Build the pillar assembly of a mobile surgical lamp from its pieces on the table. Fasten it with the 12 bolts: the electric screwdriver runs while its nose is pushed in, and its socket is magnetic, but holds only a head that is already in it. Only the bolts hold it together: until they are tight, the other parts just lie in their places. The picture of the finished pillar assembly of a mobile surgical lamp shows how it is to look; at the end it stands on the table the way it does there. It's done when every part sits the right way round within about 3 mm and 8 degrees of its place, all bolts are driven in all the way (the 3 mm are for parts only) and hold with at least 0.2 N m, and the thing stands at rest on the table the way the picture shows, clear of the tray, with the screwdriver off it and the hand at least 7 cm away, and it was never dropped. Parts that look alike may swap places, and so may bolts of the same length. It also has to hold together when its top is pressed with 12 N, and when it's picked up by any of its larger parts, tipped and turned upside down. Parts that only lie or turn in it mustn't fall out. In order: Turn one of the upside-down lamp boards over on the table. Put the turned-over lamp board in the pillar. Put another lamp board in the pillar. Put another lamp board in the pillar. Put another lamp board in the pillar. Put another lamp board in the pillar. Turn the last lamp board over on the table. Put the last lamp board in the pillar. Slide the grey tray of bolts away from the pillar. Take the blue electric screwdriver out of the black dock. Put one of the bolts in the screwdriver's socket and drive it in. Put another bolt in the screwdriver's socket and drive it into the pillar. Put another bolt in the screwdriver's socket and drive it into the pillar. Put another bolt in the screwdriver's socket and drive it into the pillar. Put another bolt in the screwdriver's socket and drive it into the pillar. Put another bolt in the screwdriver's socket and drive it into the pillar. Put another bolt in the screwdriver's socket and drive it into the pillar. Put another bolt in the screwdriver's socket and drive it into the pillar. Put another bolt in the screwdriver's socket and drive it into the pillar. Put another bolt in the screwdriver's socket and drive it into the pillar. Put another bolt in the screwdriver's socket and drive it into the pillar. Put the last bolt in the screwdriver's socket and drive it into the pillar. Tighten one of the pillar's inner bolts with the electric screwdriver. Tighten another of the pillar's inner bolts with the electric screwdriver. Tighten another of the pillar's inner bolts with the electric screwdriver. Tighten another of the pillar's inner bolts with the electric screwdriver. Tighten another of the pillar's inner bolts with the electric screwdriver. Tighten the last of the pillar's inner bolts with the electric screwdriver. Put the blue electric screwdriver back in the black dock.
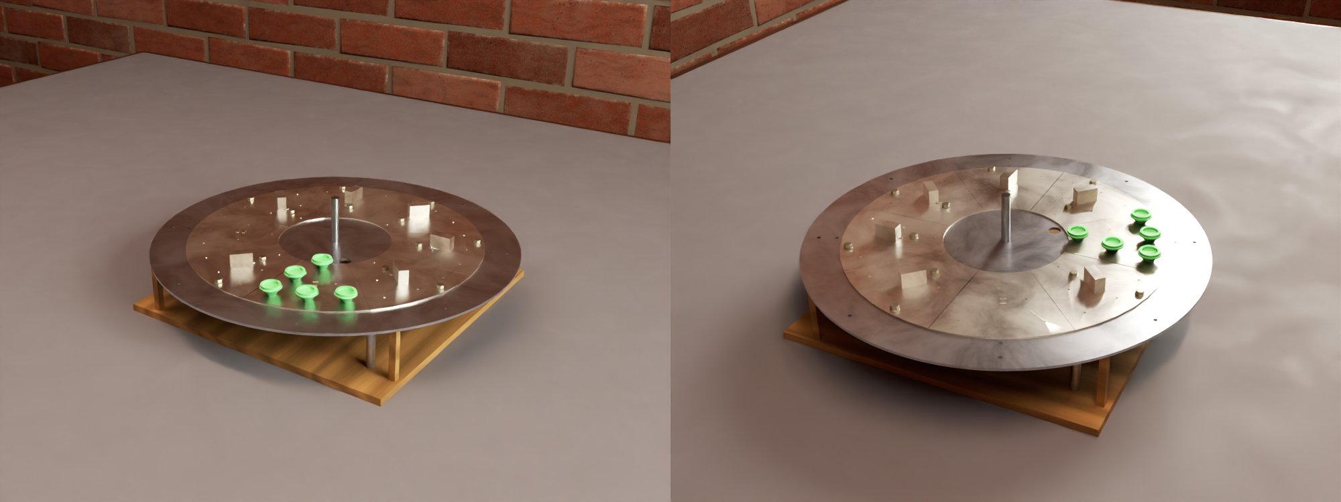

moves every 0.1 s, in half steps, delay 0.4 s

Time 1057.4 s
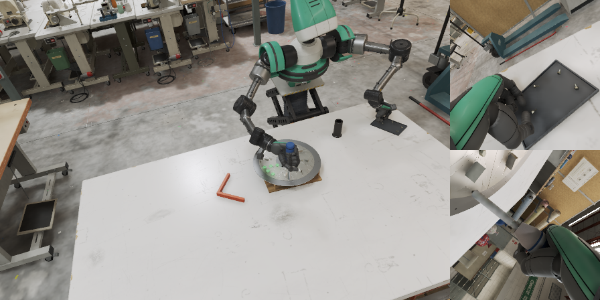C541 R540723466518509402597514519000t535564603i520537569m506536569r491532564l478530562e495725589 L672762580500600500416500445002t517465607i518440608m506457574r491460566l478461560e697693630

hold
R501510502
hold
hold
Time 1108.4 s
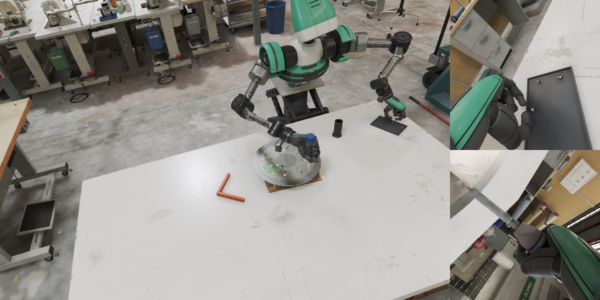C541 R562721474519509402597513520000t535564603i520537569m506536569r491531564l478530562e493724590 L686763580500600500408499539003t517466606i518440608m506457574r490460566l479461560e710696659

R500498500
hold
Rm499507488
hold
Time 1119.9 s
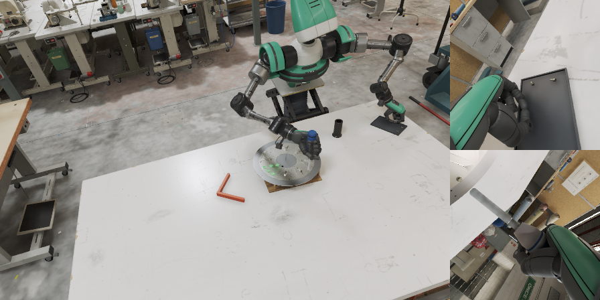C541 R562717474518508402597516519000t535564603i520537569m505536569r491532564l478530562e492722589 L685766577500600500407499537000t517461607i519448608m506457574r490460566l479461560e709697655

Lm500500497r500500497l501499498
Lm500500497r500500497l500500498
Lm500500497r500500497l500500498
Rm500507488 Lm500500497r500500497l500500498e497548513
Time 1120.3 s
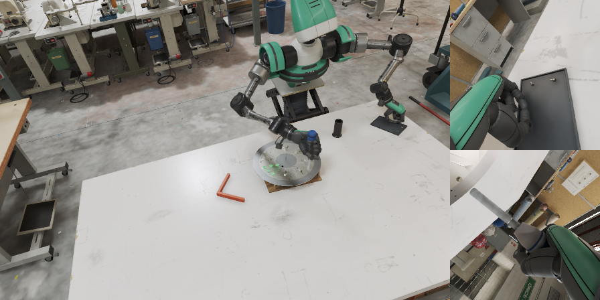C541 R562717474518508402597516519000t535564603i520537569m506536569r491532564l478530562e492722589 L685766577500600500407499537000t518461606i520449608m506457572r490460564l479461557e709697655

Lm500500497l500499498
Lm500500497r500499498l500499498
Lr500499498
R503494503502500499500 L500496500500502500500m500499498l500499499
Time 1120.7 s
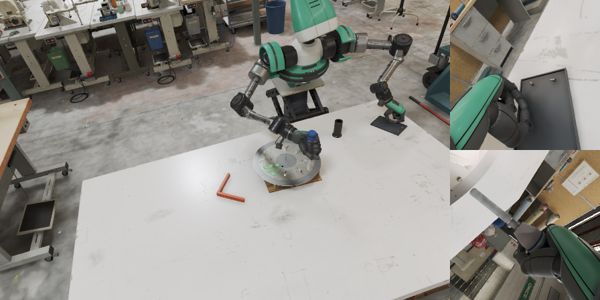C541 R562717474518508402597516519000t535564603i520537569m506536569r491532564l478530562e492722589 L685766577500600500407499537000t517461606i519449608m506456568r490460560l479461555e709697655

R515484506506498498500m499506488 L495482497502510499500r499499499l500499499
R532478510510496497500e505484488 L488472492502524496500m500499499
R552488516518492493500 L479480487504544492500r500499499
R568506522525488490500 L469494481504558489500r500499499
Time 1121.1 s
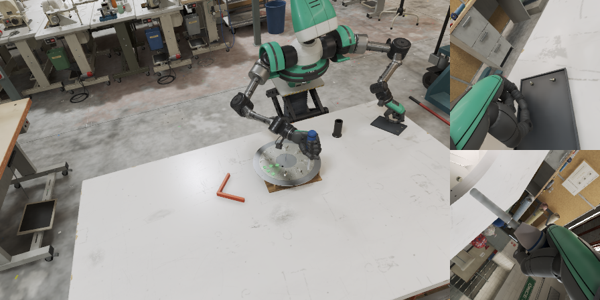C541 R562717474518508402597516519000t535564603i520537569m506536569r491532564l478530562e492722589 L685766577499600500407499537000t517461606i519449608m507456564r490459558l479460552e709703657

R579520523530486486500 L464498478505566488500
R582528523534486485500 L462500477505568488500
R584528524534484485500e547504479 L462500477505568488500e501490504
R584528524534484485500m500507488 L462498479505570488500
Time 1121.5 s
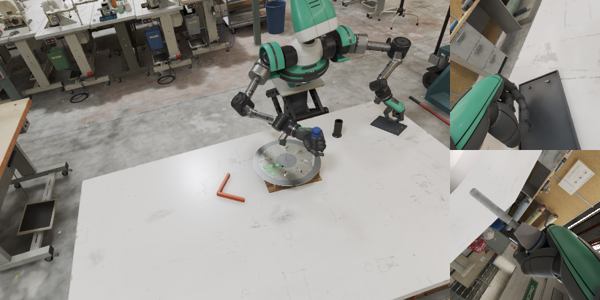C541 R569714476522514403597512523000t535564603i520537569m505536569r491532564l478530562e494720586 L683762575503600502415501553000t517461606i519449608m507455563r490458556l478459551e709702657

R584528524533486483500 L461498478504570489500
R583532525534484485500 L462500477501570489500
R583530522534484485500l500509486 L464500478500570487500
R585528521533486483500 L465498480498570488500
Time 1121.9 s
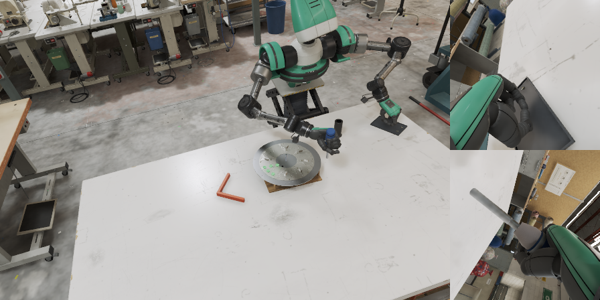C541 R587721481534533412594494534000t535564603i520537569m505536569r491532564l478530562e503721582 L676762570514599503451504587000t517461606i519449608m507455563r490457556l478458551e709701658

R582528523531486484500e568500488 L465498480497570490500e502490499
R577528524531486487500m501507488 L465500480497570490500
R575530528527488488500 L463498481494570489500
R575532534522490489500 L463498481492570491500
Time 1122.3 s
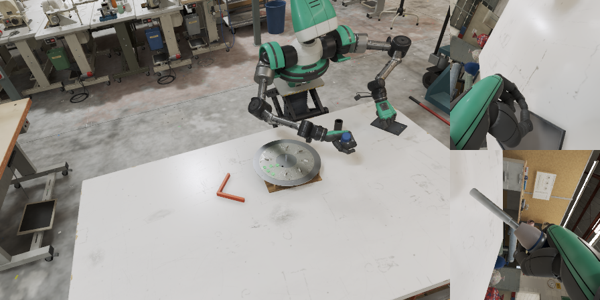C541 R606729486548548427587474541000t535564603i520537569m505536569r491532564l478530562e517724578 L668762565523597495501505600000t517461606i519449608m507455563r490457556l478458551e709700658

R572536539518492493500 L465500482491570492500
R567536543512494495500l500509487 L466500481489570493500
R560534544507496496500 L467500478489570493500i501506496
R552532540507498496500m500507488e520516512 L467500478489570493500
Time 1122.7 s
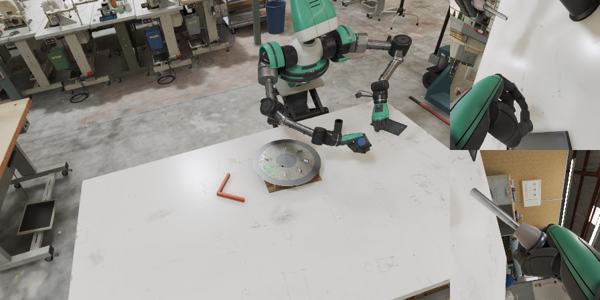C541 R624736492561556444579456541000t535564603i520537569m506536569r491531564l478530562e531724577 L660762560526595480551504586000t518461606i519449608m507455563r490457556l478458551e709699657

R545526535507498496500 L468500477486570493500
R536524535506498498500 L469500479485568494500
R527522535504498499500 L472500482488564495500e481522458
R514520533 L476502484491556495500
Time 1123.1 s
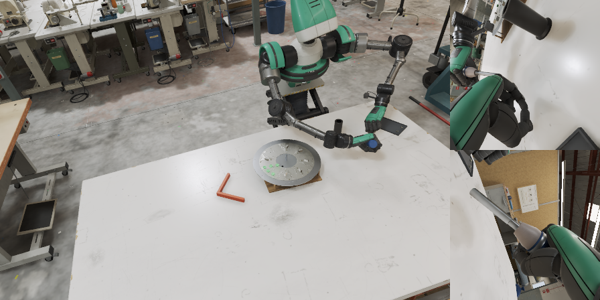C541 R639744501566558452575448541000t535564603i520537569m506536569r491531564l478530562e541728579 L652762555516591462587504549000t518461606i519449608m507455563r490457556l478458551e708698653

R505516527 L481510487492540496500
R501510520 L488516492496524498500
R502504512m499507488
R501500504501498502500l501510487 L498502501
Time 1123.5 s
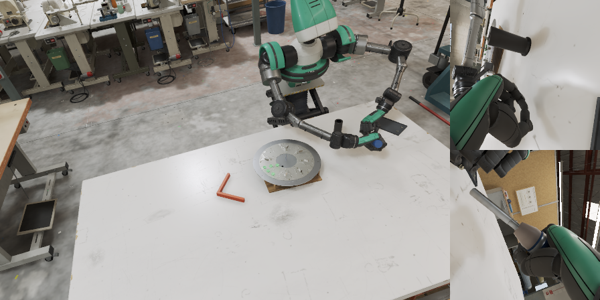C541 R647750509568558456573445539000t535564603i520537569m506536569r491531564l478530562e544731582 L645762550499587450600502501000t518461606i519449608m507455563r490457556l478458551e705702645

L501498502t500495497
hold
hold
hold
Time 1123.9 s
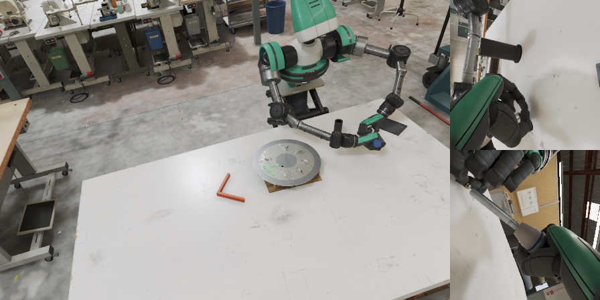C541 R648753513568559456573444539000t535564603i520537569m505536569r491531564l478530562e542735584 L642765548489585448598500481000t518461606i519449608m507455563r490457556l478458551e702705640

Rm500507488 L500502503
Rl500509487 L500506503
hold
L498502501
Li501507496
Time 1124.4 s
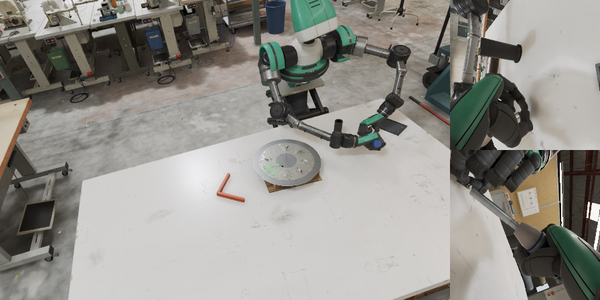C541 R648753513568559456573445540000t535564603i520537569m505536569r491531564l479530562e542734584 L642764548490585448598500481000t517461606i519449608m507455563r490457556l478458551e702705640

hold
hold
hold
hold
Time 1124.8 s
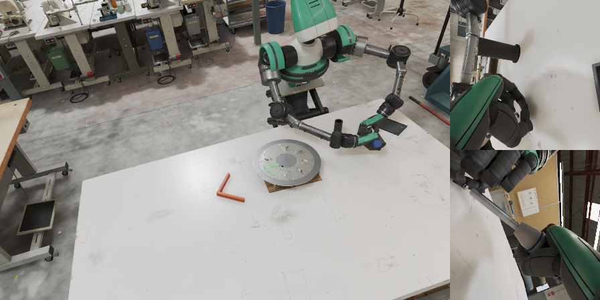C541 R648753513568559456573445540000t535564603i520537569m505536569r491531564l479530562e542734584 L642766548490585448598500481000t517461606i519449608m507455563r490457556l478458551e702705640

Rm501507488
L500500500
L501500502
hold
hold
Rm500507488
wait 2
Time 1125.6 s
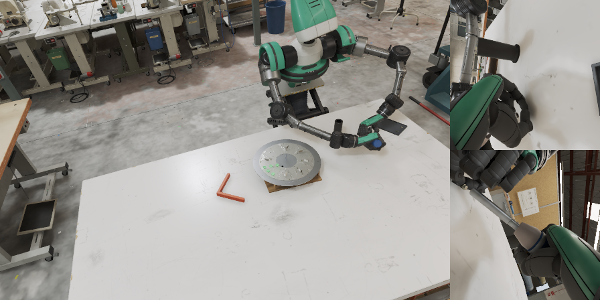C541 R648753513568559456573445540000t535564603i520537569m506536569r491531564l479530562e542734584 L642766548490585448598500481000t517461606i519449608m507455563r490457556l478458551e702705640

hold
L498502501
hold
Lt500495498
hold
Rm499507488
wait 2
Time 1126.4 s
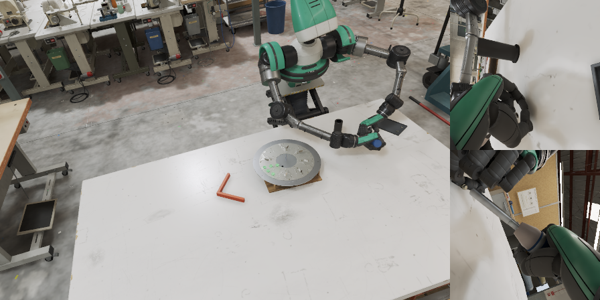C541 R648753513568559456573445540000t535564603i520537569m506536569r491531564l479530562e542734584 L642766548490585448598500481000t517461606i519449608m507455563r490457556l478458551e702705640

hold
hold
Rm500507488
Rl500509488
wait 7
Rm501507488
hold
hold
hold
hold
Rm500507488
hold
Li502506495
hold
hold
Rl500509487 L503510503i497504497
R501500502 Lt502495498i496502499
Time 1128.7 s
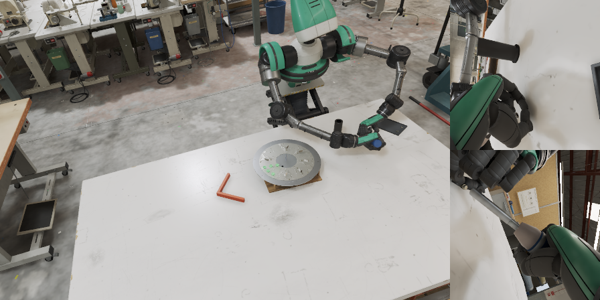C541 R648753513568559456573445540000t535564603i520537569m506536569r491531564l478530562e542734584 L642766548490585448598500481000t517461606i520449608m507455563r490457556l478458551e702705640

R501502504 Lt502495498i498502499
R499504506r499510492 Li500504498
Rm499507488 L499502498
R500502503 Lr500499500
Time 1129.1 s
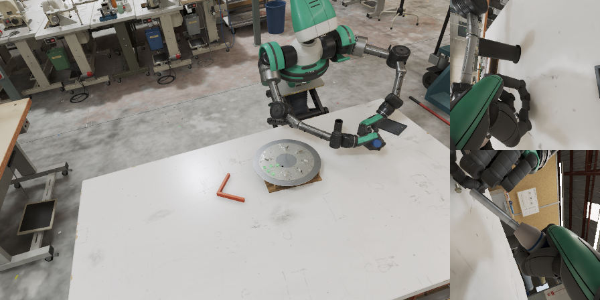C541 R648753513568559456573445540000t535564603i520537569m506536569r491531564l478530562e542734584 L642765548490585449598501481000t516459605i522452606m507455563r490457556l478458551e702705640

R501500504
R502500506
R501500504
R501502504m500507488
